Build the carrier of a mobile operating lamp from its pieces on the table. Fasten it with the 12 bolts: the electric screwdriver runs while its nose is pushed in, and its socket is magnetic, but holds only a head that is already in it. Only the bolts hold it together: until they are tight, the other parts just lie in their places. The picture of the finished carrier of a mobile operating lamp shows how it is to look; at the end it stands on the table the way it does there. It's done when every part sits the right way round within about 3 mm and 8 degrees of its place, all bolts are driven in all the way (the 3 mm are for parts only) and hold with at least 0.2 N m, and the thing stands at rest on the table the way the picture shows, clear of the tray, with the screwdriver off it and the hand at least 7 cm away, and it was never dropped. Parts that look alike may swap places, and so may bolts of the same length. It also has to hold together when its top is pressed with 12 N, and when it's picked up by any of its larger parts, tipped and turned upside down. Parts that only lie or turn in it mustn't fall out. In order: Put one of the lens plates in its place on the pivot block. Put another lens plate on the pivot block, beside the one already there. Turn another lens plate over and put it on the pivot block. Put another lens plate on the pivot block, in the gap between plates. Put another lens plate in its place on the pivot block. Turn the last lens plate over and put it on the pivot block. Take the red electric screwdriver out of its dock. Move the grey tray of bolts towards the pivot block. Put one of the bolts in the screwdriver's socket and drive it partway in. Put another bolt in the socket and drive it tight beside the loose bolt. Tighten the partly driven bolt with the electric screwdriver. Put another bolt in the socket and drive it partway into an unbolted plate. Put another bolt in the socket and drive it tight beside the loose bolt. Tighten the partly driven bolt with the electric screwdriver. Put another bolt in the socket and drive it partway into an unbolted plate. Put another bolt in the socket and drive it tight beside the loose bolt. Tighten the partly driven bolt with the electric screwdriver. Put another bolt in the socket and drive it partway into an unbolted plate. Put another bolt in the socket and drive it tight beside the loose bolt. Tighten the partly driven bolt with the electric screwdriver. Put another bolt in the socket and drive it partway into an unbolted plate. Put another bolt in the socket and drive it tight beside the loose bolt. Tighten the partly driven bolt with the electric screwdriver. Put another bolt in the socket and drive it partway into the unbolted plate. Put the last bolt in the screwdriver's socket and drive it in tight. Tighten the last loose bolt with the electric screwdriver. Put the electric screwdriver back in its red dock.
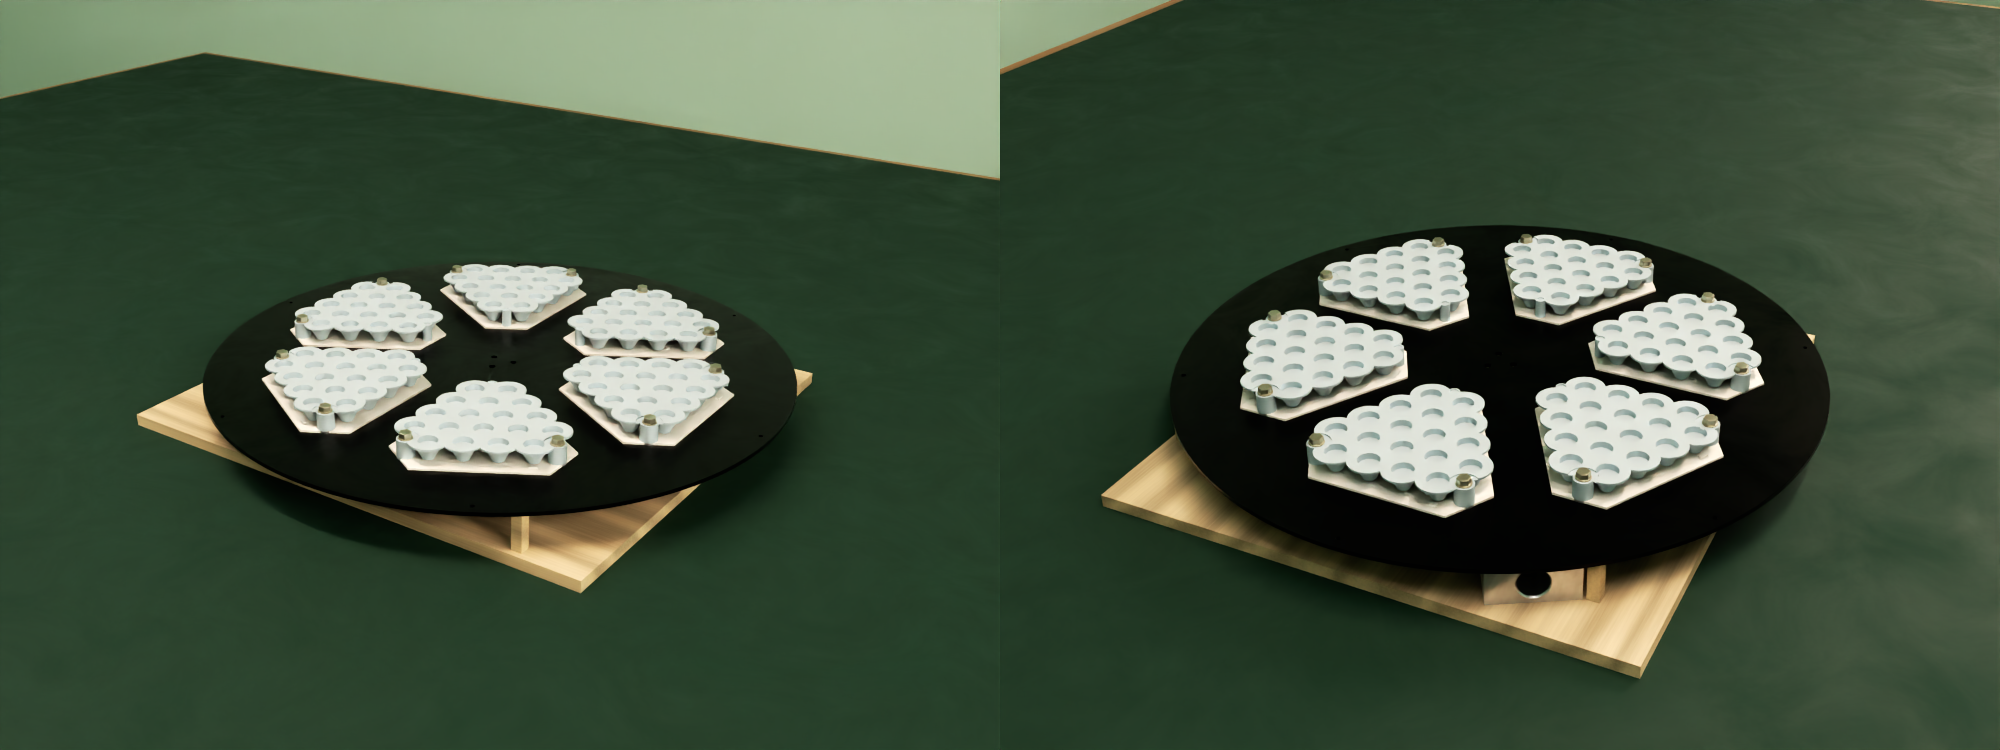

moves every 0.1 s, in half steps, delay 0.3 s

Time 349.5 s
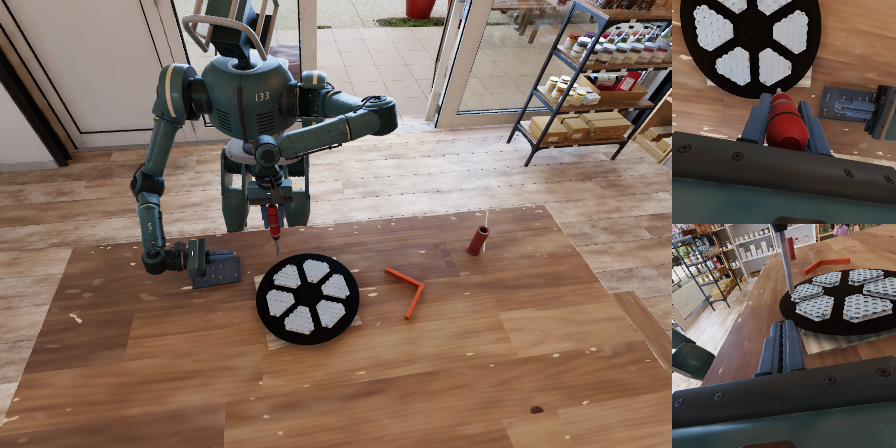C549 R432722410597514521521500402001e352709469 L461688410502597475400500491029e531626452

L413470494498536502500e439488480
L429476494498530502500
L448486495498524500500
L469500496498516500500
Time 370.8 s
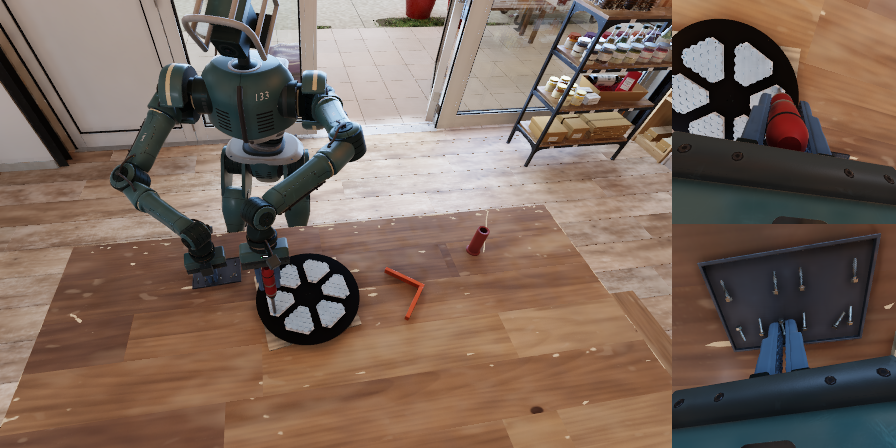C549 R411747404500600500595500530005e353686450 L464700370506597475402500478029e511638440

hold
hold
hold
hold
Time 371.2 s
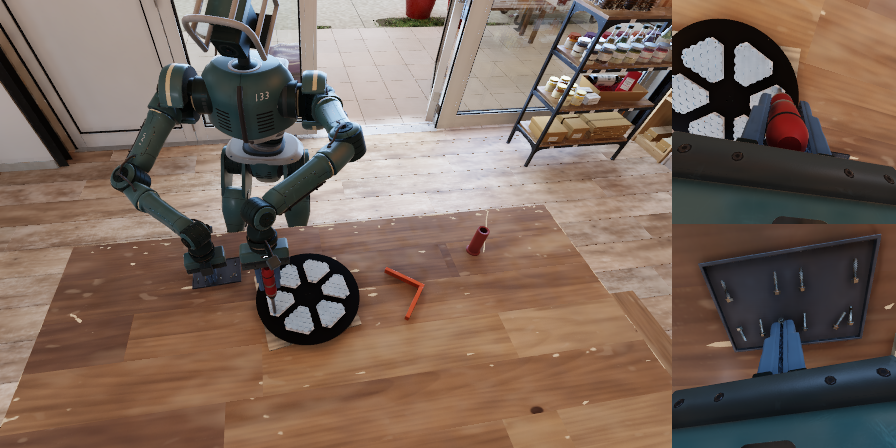C549 R411747404500600500596500530001e353687451 L464700370505597475402500478029e511638440

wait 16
L502504498500498500500
L502502498500494500500
L502502500500490500500e494492499
L502500500
L500496500
L500492500
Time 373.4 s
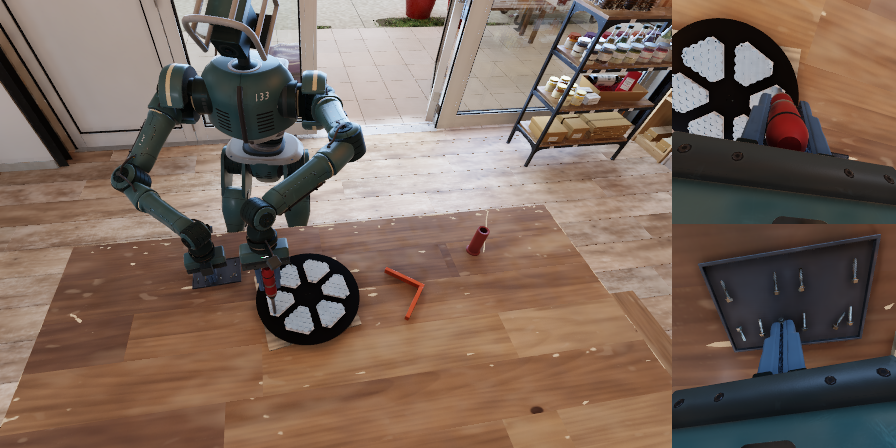C549 R411747404500600500595500530001e353687451 L464700370506597475403500477029e511638439

L500488500
hold
L500494500
hold
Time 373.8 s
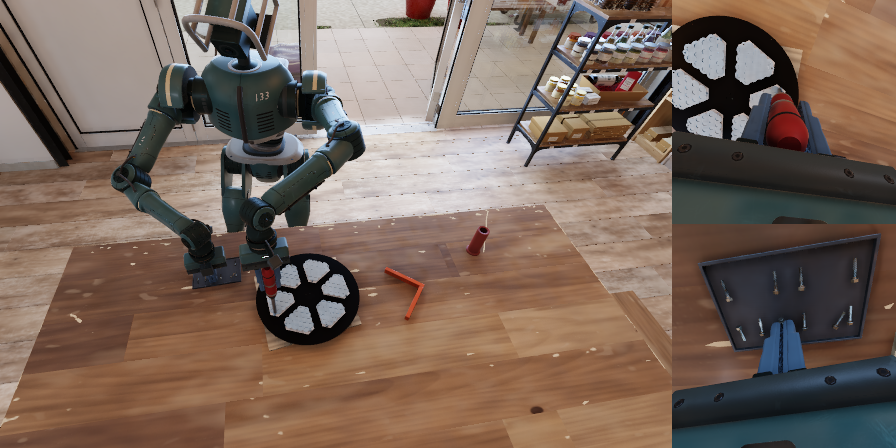C549 R411747404500600500595500530001e353687451 L464700370507597475403500474029e510637440

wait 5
R500498500 L500496500
R500492500 L500490500
R500484500 L498484502
R500472502500502498500 L495476507500502500500
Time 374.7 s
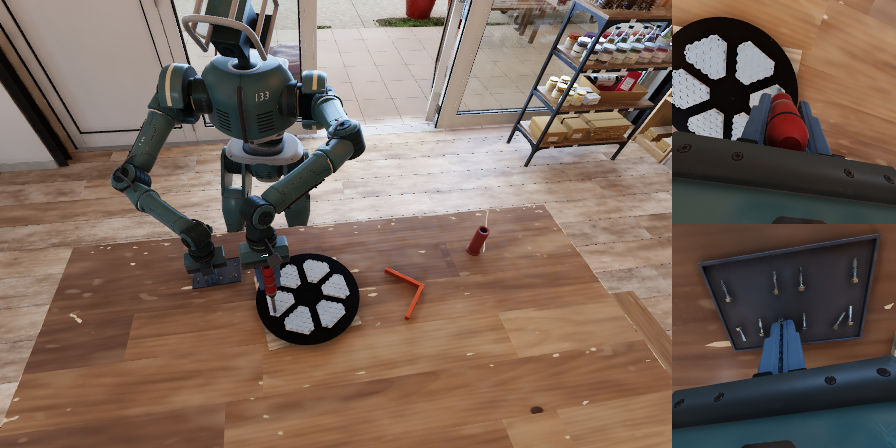C549 R411747404500600500595500530001e353687451 L464699370507597475403500474029e510637440

R500464502501506494500 L489468517500506500500
R505466503505516487500 L474462532500514500500
R511472506510526480500 L460460545502522500500
R518480507512536471500 L450464555502528500500
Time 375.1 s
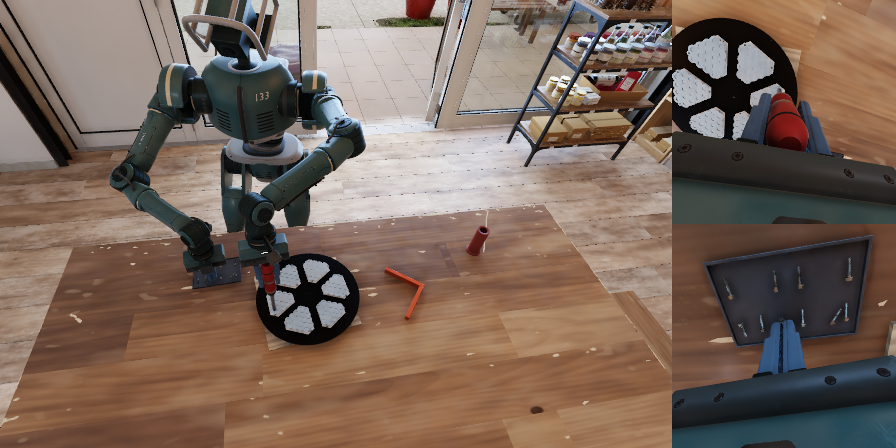C549 R412744404500600500596500530001e352686450 L464697370507597475403500474029e510635440

R522486506517544464500 L443468561500532500500
R524488507522548461500 L437468568500534500500
R526488507527548462500 L435464571502534502500
R524488507531546463500 L437464568502534502500
